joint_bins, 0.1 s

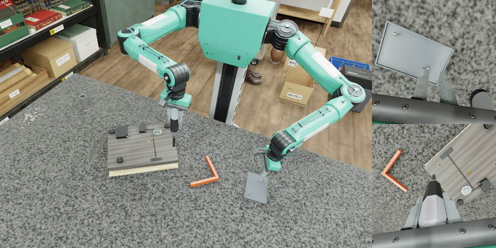R joints 87 19 -82 81 86 -97 57, 652 -43 1034, 0 0 -100, 9 -100 0, 32. L joints 61 58 -78 95 79 -74 145, 576 357 822, 0 -11 -99, -94 -33 4, 18. Torso joints 661. Base. Camera 1359 272 1751, -67 -25 -69, -40 91 6

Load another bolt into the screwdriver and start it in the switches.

128 128 127 119 127 130 119 51 127 127 126 125 123 128 129 43 129 128 128 128
